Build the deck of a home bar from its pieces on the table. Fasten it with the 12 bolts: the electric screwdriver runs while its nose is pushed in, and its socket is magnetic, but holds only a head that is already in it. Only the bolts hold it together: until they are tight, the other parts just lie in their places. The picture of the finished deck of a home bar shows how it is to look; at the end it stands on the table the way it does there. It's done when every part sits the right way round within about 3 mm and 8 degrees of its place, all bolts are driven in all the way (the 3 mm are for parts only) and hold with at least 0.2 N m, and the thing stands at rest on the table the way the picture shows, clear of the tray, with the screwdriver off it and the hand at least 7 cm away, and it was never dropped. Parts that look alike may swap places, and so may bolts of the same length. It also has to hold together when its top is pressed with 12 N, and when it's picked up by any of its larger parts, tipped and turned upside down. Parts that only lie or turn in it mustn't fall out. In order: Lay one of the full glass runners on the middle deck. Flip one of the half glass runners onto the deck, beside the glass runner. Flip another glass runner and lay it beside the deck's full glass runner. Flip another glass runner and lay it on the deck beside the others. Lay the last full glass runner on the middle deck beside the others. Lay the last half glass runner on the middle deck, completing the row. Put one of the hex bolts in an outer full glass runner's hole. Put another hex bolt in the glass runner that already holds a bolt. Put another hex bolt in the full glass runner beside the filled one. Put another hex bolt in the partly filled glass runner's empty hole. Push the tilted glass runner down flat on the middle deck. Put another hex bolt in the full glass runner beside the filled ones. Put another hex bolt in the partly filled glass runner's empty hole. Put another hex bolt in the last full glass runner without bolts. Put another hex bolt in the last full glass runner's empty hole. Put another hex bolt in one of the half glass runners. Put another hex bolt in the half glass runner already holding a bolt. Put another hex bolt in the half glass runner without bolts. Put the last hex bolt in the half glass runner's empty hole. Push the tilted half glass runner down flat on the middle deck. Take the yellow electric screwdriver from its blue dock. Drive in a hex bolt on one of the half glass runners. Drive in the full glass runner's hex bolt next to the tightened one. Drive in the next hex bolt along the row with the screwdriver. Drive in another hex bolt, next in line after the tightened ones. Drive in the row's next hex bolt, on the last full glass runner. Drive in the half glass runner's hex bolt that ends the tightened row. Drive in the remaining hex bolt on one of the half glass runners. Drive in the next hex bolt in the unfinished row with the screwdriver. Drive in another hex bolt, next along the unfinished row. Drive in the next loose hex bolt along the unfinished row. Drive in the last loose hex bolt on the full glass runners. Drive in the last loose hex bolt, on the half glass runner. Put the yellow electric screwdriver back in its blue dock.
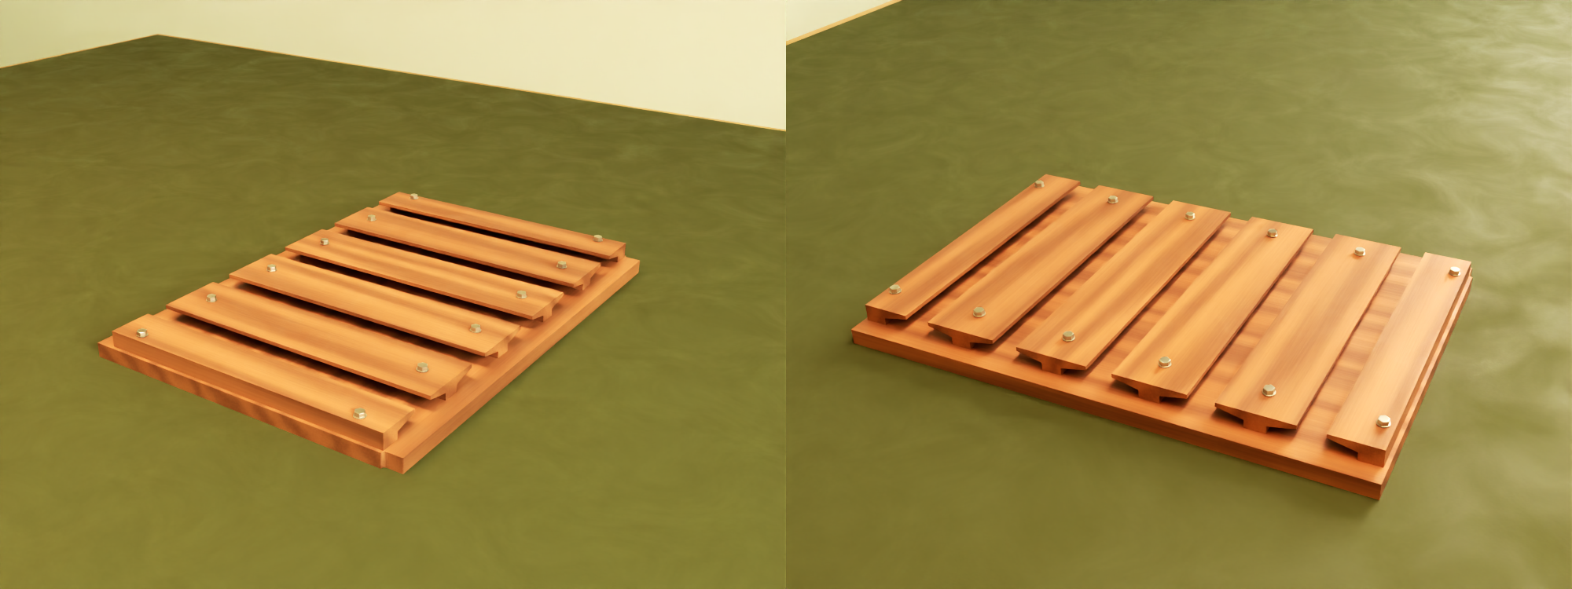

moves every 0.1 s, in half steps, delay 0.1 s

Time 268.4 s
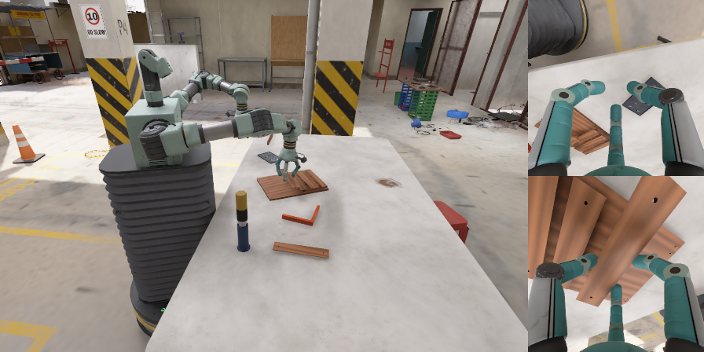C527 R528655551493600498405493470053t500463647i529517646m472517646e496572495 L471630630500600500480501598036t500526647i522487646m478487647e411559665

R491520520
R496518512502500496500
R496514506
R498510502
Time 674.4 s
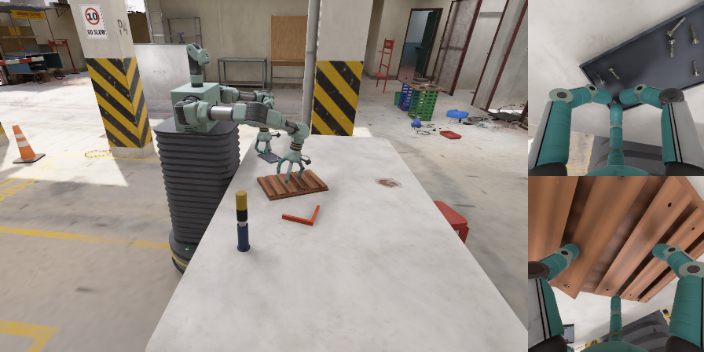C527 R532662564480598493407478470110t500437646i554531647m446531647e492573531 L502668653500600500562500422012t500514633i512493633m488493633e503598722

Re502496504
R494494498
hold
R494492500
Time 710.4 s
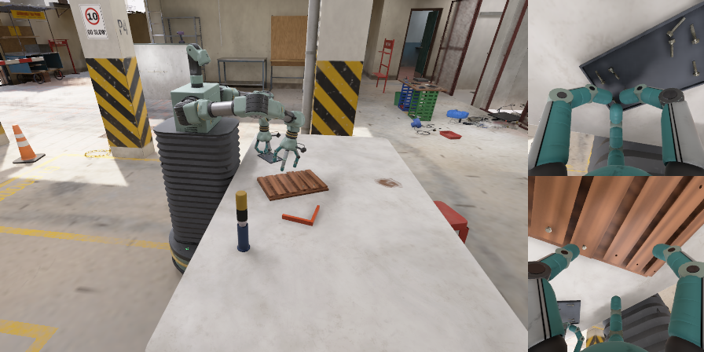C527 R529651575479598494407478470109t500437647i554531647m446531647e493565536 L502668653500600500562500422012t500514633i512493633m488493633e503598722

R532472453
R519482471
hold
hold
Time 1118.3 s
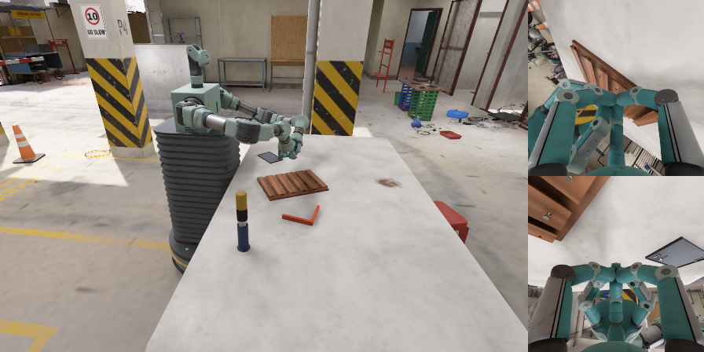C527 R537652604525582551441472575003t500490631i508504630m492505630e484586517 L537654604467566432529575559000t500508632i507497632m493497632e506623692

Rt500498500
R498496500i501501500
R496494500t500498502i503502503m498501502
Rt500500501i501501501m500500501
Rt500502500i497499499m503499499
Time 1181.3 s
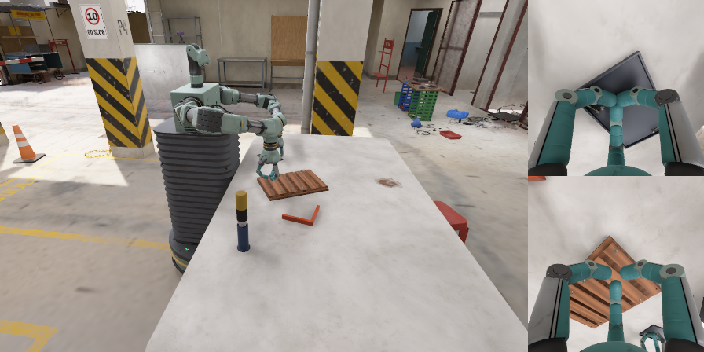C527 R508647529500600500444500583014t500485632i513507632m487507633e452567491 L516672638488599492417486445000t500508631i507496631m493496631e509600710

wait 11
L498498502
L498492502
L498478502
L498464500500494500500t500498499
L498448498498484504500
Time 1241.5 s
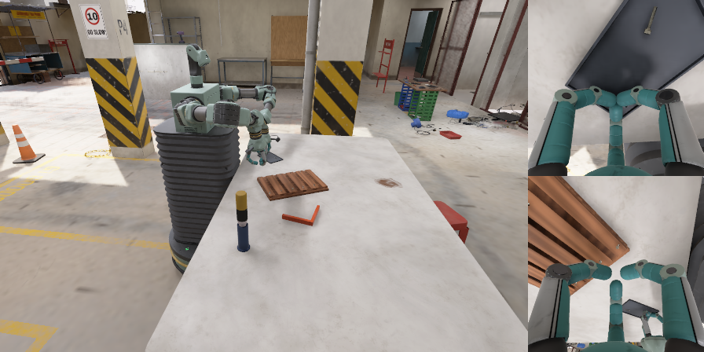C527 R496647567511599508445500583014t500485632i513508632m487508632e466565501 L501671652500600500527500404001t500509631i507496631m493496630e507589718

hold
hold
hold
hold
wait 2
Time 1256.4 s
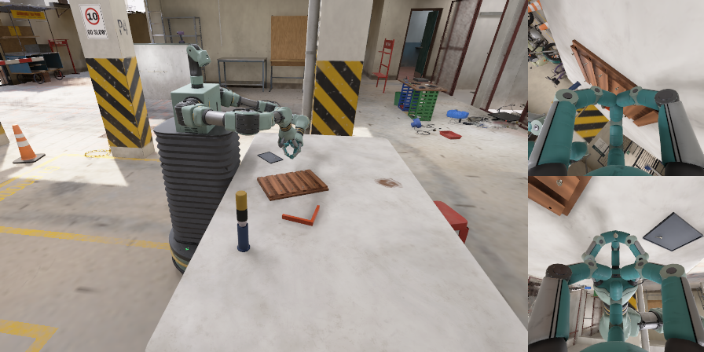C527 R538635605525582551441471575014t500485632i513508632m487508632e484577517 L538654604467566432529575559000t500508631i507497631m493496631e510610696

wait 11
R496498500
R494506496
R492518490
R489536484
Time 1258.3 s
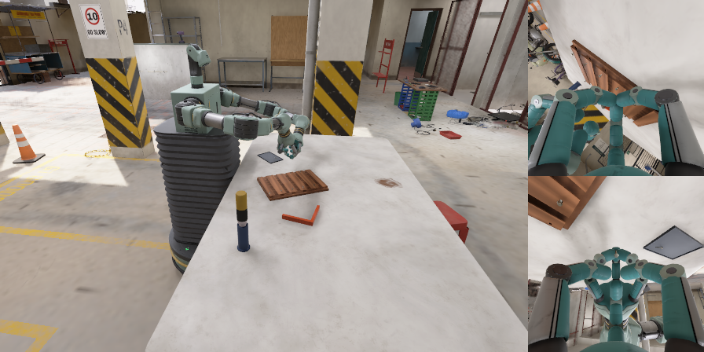C527 R537643601525582551441471575014t500485632i513508632m487508632e482581515 L538654604467566433529575559000t500508631i507497631m493496631e510610696

R502540508
R504528512
R504520510
R502512508
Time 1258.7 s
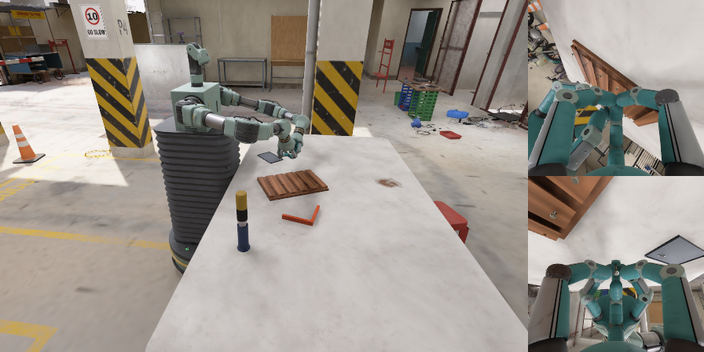C527 R537650602525582551441471575014t500485632i513508632m487508632e483585516 L538654604467566433529575559000t500508631i507497631m493496631e510609696

hold
hold
hold
hold
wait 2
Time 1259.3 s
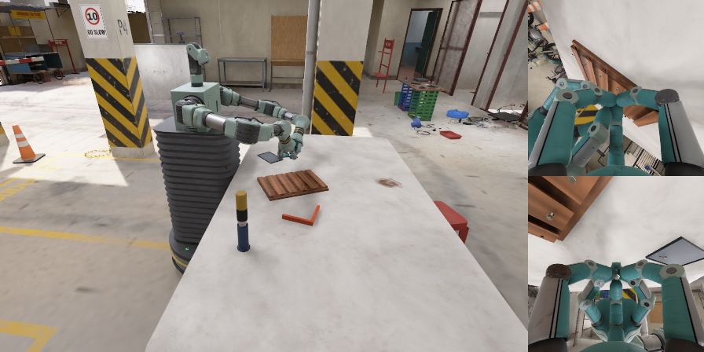C527 R538651603525582551441471575014t500485632i513508632m487508632e484586517 L538654604467566433529575559000t500508631i507497631m493496631e510609696

hold
hold
hold
hold
R496498502
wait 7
Rt500501500
Ri499499499m501499499
Rt500503498i496497497m504497497
Rt500505497i492496495m508495495
Rt500506497i492496495m508495495
Ri494497497
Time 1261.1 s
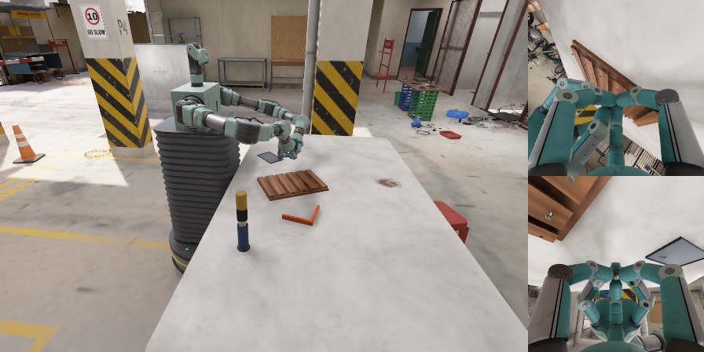C527 R537651603525582551441471575006t500488631i510505630m491505630e484586517 L538654604467566433529575559000t500508631i507497631m493496631e510609696

Rt500504498m504498498
Ri496497498m504498498
Rt500501501i499499501m501500501
Rt500500501
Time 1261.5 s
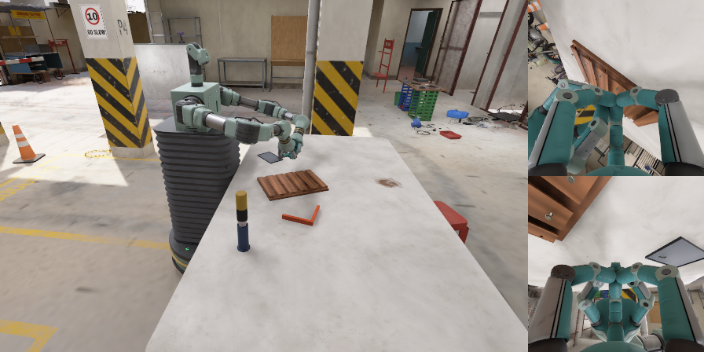C527 R537651603525582551441471575001t500491630i507504629m493503629e484586517 L538655604467566433529575559000t500508631i507497631m493496631e510609696

Rm501500500
Rt500501500i498498499m503499498
hold
hold
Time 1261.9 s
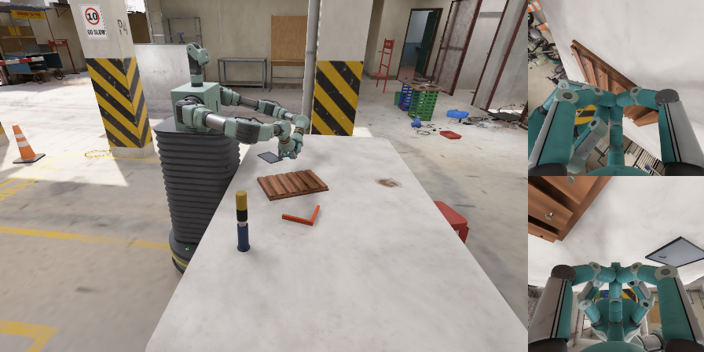C527 R537651603525582551441471575001t500490631i507504630m493503630e484586517 L538655604467566433529575559000t500508631i507497631m493496631e510609696

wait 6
Rt500501500
Rm504499498
Ri498499499
Lt500501500i500499500m501500500
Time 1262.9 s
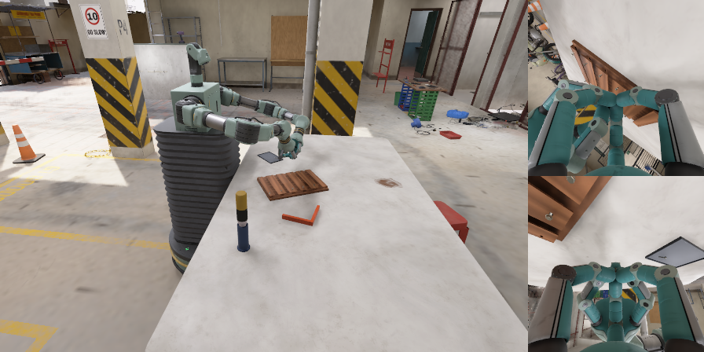C527 R537651603525582551441471575001t500491631i507504631m493503630e484586517 L538654604467566433529575559000t500508631i507497631m493496631e510609696

Lt500503501i502498501m498498501
L498498500i503497502m497498502
Rt500501500m503499497 L498500502t500504501i505497502m495496502
R496496500 L498502504m496498501
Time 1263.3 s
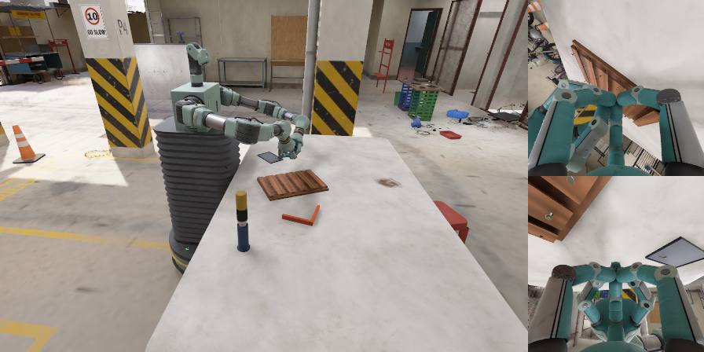C527 R537651603525582551441471575001t500491631i507504631m493503631e484586517 L538654604467566433529575559004t500511632i508495632m491495632e510609696

R496494500 L498504506i503498501
R494492498 L500506508
R494488496 L502504512
R492482492 L505498518
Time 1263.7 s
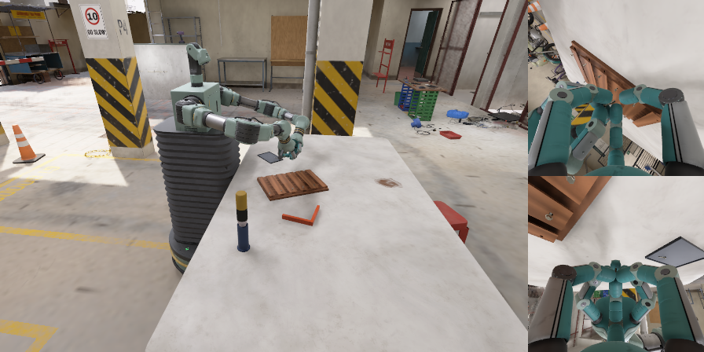C527 R537651603525582551441471575001t500491631i507504631m493504631e484586517 L538655605467566433529575559012t500514632i512493633m488493633e510610696

R492480492 L505490524
R492482492 L503486530504498498500
R492486490498500502500 L494484540508498496500
R493486486492500504500 L488482558514500493500
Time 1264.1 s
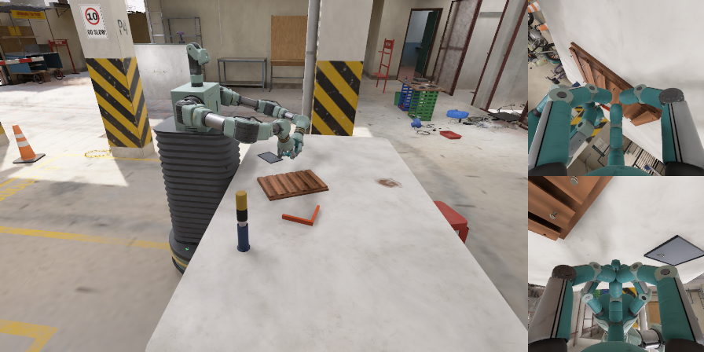C527 R537649602525582551441471575001t500491631i507504631m493504631e483585515 L539655608467566433529575559012t500514632i513493633m488493633e510609698

R489484480486500507500 L481476577518500491500
R483482473476500511500 L478470597525500487500
R479480465467500515500m504498497 L476462613529500487500
R476478457457500520500t500500501 L471456623531500485500
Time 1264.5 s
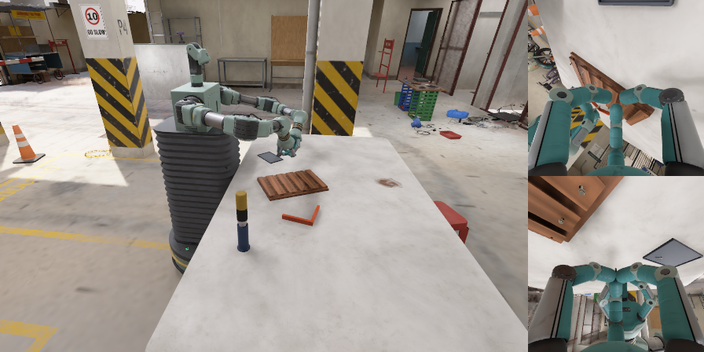C527 R535647599523586546442474577001t500491631i507504631m493504631e483581515 L537652618470573438532568566012t500514632i513493633m488493633e508604707

R474478451451500524500 L469454629533500485500
R474480451449500526500 L469454629533500485500
R474482455451500524500t500501500 L469458629533502485500
R476486459455500522500 L467460629533502485500
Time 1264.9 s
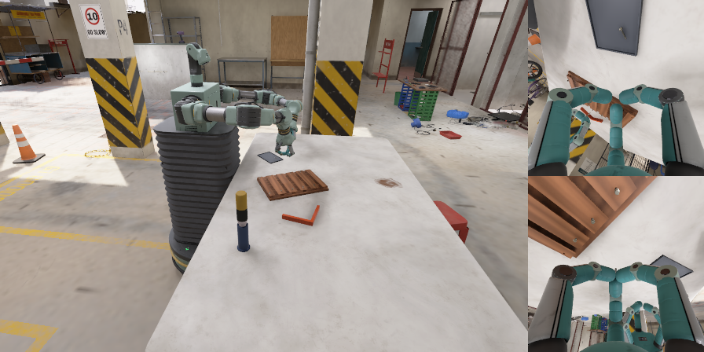C527 R532645592512596525444486581001t500490632i507504631m493503631e486570520 L533646637477584451536554576012t500514632i513493633m488493633e504594722

R481488465463500517500 L467462627533502485500
R485492473471500513500 L469460625535500483500
R489494482482500509500 L471460623535500483500
R492494490 L473460621535500483500
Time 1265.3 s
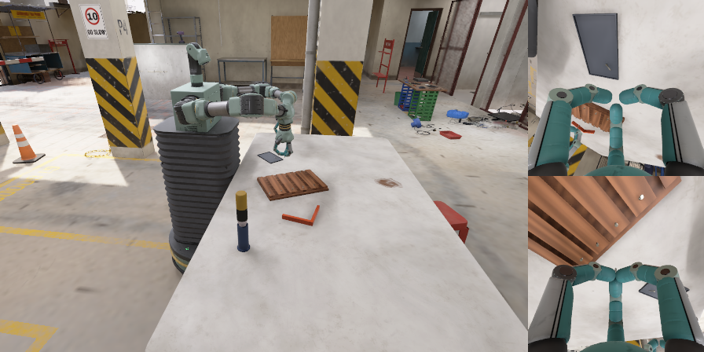C527 R528643585502600505445497583001t500490632i507504631m493503631e488562527 L529641657484593466541538583012t500514632i513493633m488493633e497585734

L473462621533500485500
L471460623533500485500
R498498498498500500500 L471462619533500485500
L474464609529500487500
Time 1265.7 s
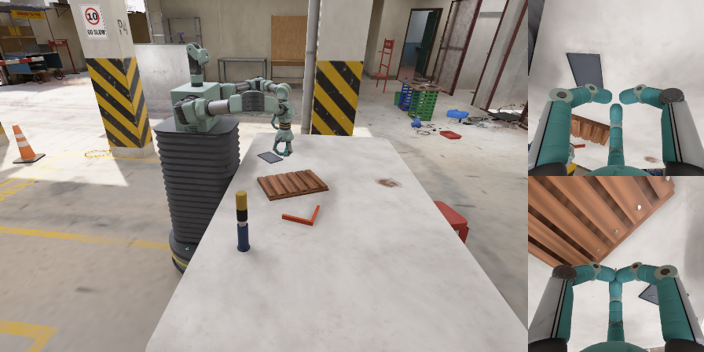C527 R528643584500600501444499583001t500490632i507504631m493503631e489561529 L526636676492598482543519588012t500514632i513493633m488493633e489577743

L477470591524500489500
L483476567518500493500
L488482544514500495500
L493488524
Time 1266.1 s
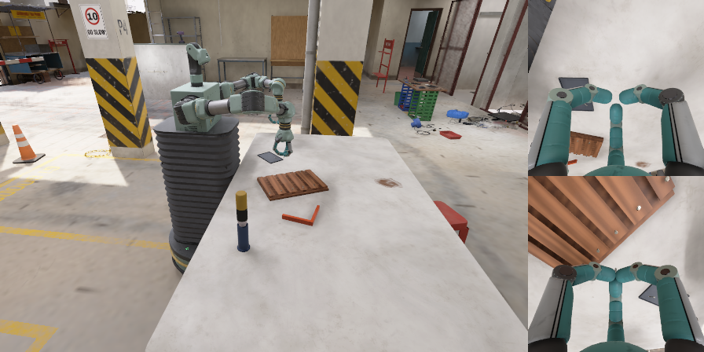C527 R528643584500600500444500583001t500490632i507504631m493503631e489561530 L522631692499600496544504590012t500514632i513493633m488493633e480573750

hold
hold
hold
hold
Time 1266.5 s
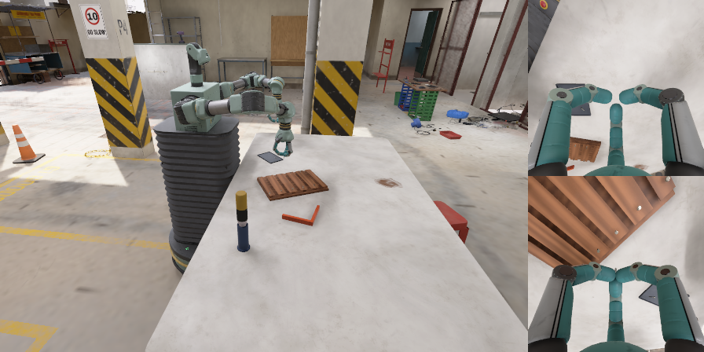C527 R528643584500600500444500583001t500490632i507504631m493503631e489561530 L522630695500600499544501590012t500514632i513493633m488493633e479572751

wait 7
B499500506
B497499518
B495497533
B493496547
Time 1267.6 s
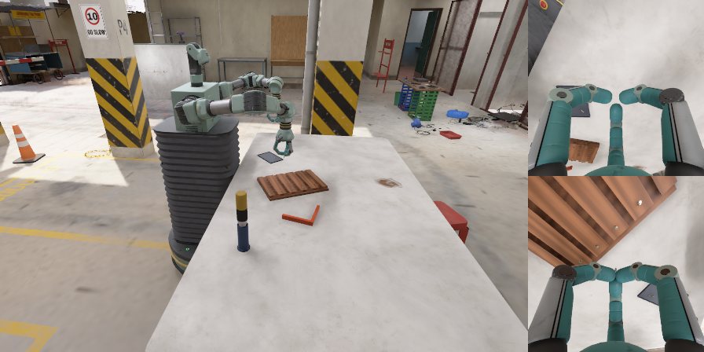C527 R529643589500600500441500581001t500490632i507504631m493503631e492561533 L518630700500600499540501592012t500514632i513493633m488493633e472572754

B492495559
Ri498500499 B490495569
B490494576
B489494579
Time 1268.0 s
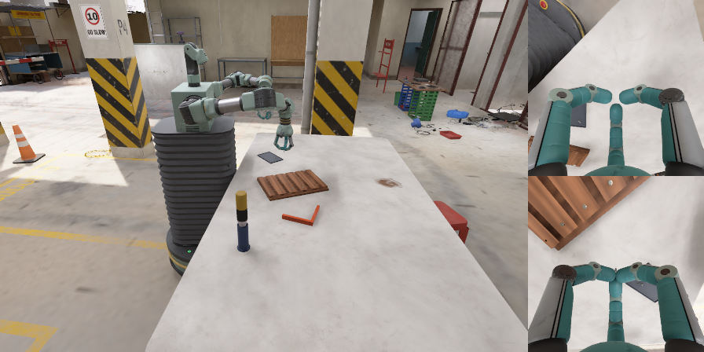C527 R529643607500600500429500570001t500490632i507504631m493503631e501561544 L501630715500600499525501597012t500514632i513493633m488493633e452572760

Ri498499499 B489494578
B489494574
B491494567
B492495557
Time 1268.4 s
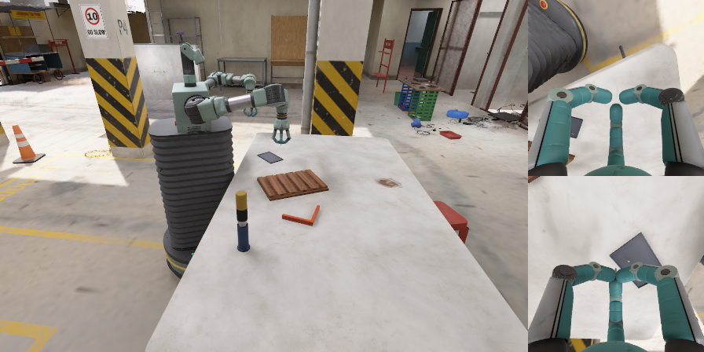C527 R525643632500600500415500553001t500490632i507505631m493503631e512561564 L475630731500600499503501600012t500514632i513493633m488493633e417572765

B494497544
B496498529
B498499513
hold
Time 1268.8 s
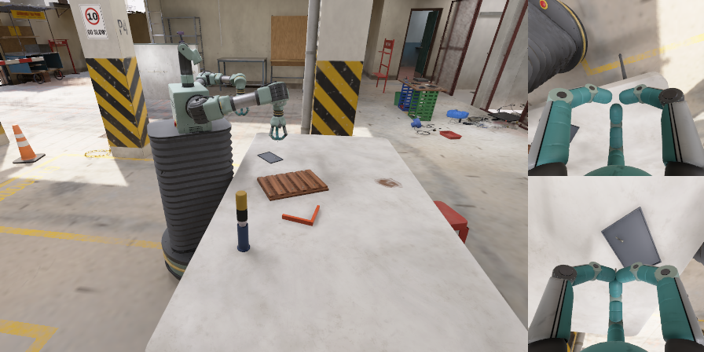C527 R522643644500600500410500544001t500490632i507505631m493503631e516561577 L460630737501600499492501600012t500514632i513493633m488493633e396572764

R500498496502500500500
hold
hold
hold
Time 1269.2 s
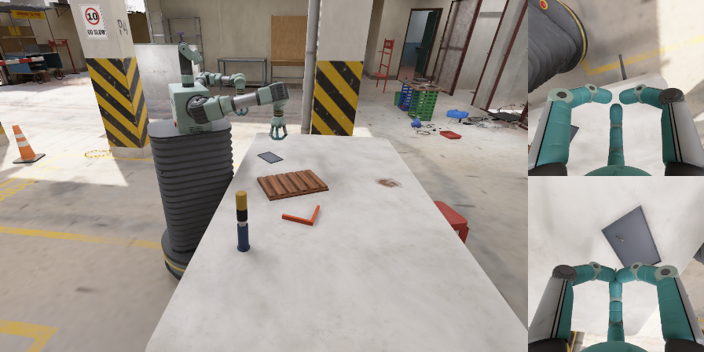C527 R522643644500600500410500544001t500490632i507505631m493503631e516561577 L461630737500600499492501600012t500514632i513493633m488493633e395572763

hold
hold
R498498498
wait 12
Ri499499500
hold
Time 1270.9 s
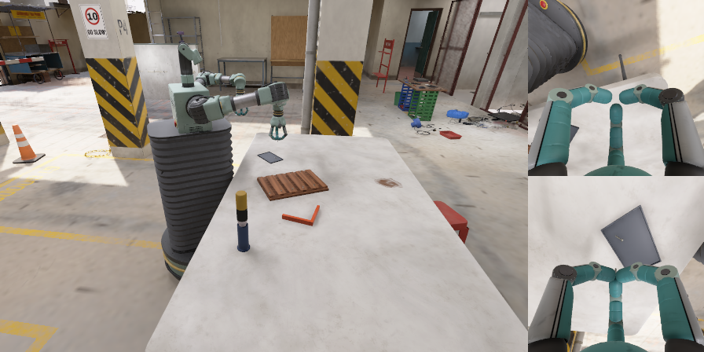C527 R522643644500600500410500544001t500490632i507505631m493503631e516561577 L460630737500600499492501600012t500514632i513493633m488493633e395572763

hold
Ri498499499
hold
Rt500503499i496498498m502499499
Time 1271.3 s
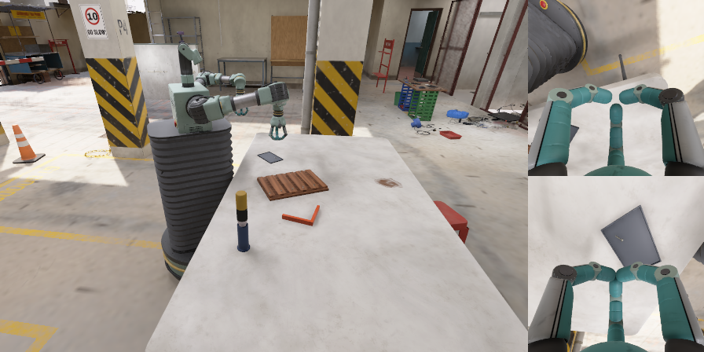C527 R522643644500600500410500544001t500490632i508504632m494503630e516561577 L460630737500600499492501600012t500514632i513493633m488493633e395572763

Rt500504498i495497497m503499499
Rt500504497i494497496m504498498
Rt500505497i494497496m505497497
Rt500505497i494497496m506497496
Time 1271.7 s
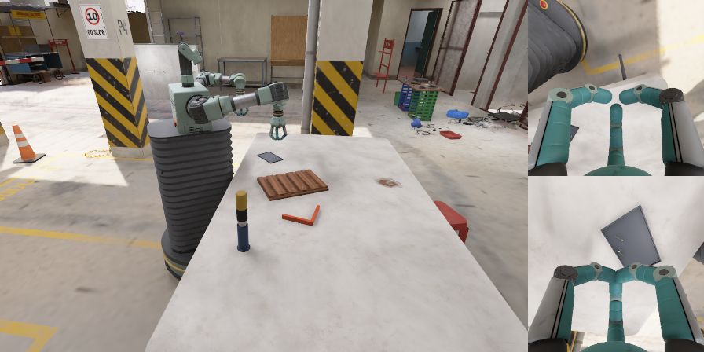C527 R522643644500600500410500544000t500492632i506503631m494503630e516561577 L460630737500600499492501600012t500514632i513493633m488493633e395572763

Rt500505497i493496495
Rt500505497m507496496
R500498494 L502498492
R502498492t500505496m507496495 L509502480
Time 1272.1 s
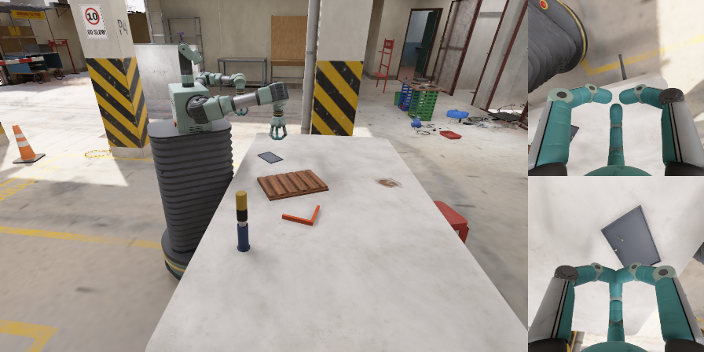C527 R522643644500600500410500544000t500493631i506503631m495503631e516561577 L460630737500600499492501600012t500514632i513493633m488493633e395572763

R507500484t500506497i492496495m507496495 L521506463
R513500476 L534514441
R517502467t500506496i492496494 L549520420
R524502457t500506496i492495494m508496494 L562526404
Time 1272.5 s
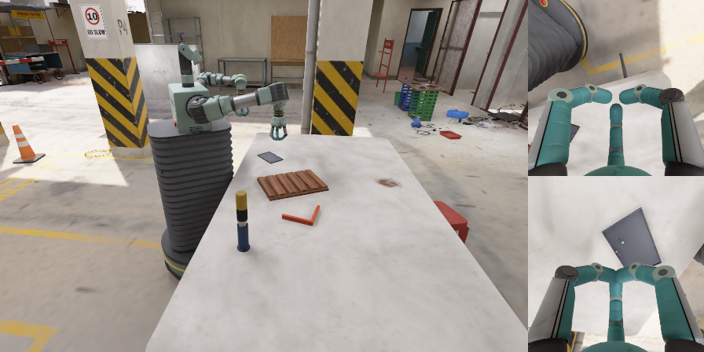C527 R523643642500600500410500544000t500493632i506503632m495503631e516561575 L464632732500600500492500600012t500514632i513493633m488493633e402573762

R528504447 L572528393
R534504437 L576528387
R541504427m508495494 L578530385
R545504420 L580528385
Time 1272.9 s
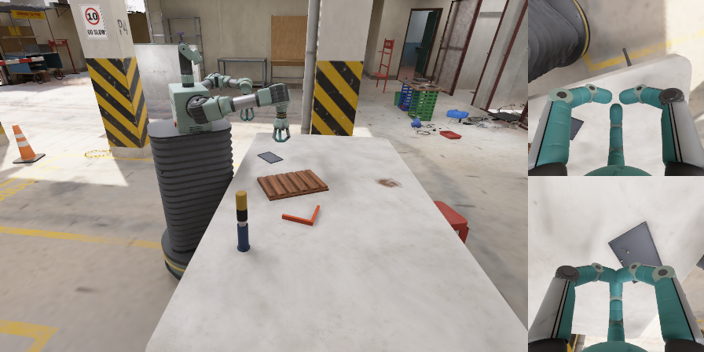C527 R527644636500600500410500544000t500493632i506503632m495503631e517562570 L473636719500600500492500600012t500514632i513493633m488493633e416575759

R547504416 L581530383
R547506414 L579530381
R547508414 L577530379
R547508416 L577530379e613522410
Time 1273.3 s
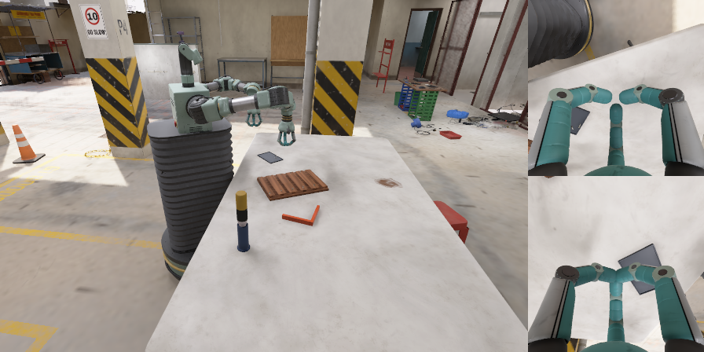C527 R534645624500600501410499544000t500493632i506503632m495503631e516563559 L486641701500600500492500600012t500514632i513493633m488493633e435578750

R547508418 L577528381
R549506416 L577528381
R549508414 L579530383
R549508414 L578530385
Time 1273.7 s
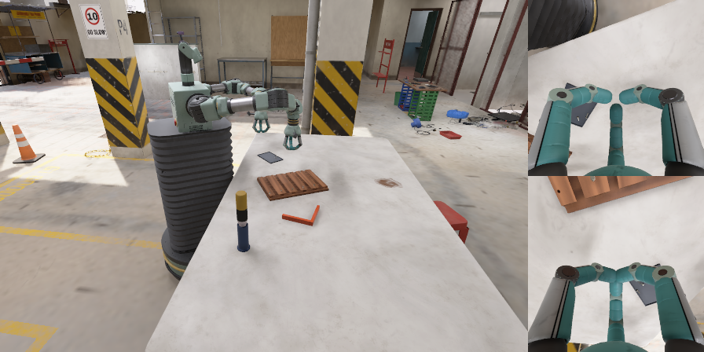C527 R541646611500600501410499544000t500493632i506503632m495503631e514563550 L498645683500600500492500600012t500514632i513493633m488493633e452581736

R549508414 L578528385
R547508416 L576528385
R547508416 L572526389
R545506418 L568524399
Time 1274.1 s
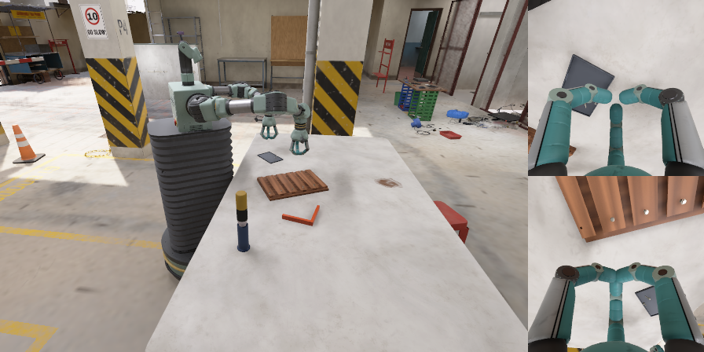C527 R550648597499600501410499544000t500493632i506503632m495503631e512565541 L512651663499600500492500600012t500514632i513493633m488493633e467586714

R545506418 L555520418
R545506420 L540514439
R545506418 L523508463
R545506418
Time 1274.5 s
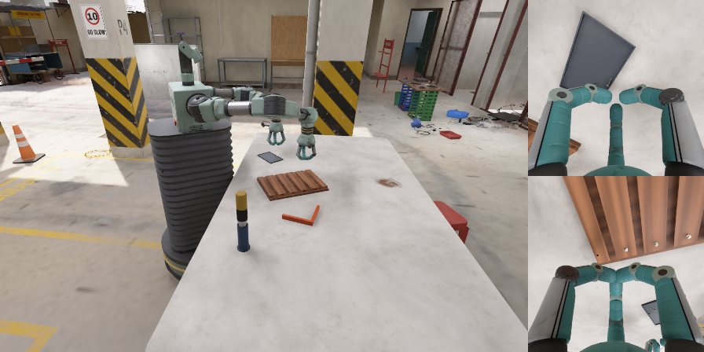C527 R557650585499600501410499544000t500493632i506503632m495503631e511567537 L520654651500600500492500600012t500514632i513493633m488493633e472588703

R547506416 L502500494
R547504416
R547506416
R547506418
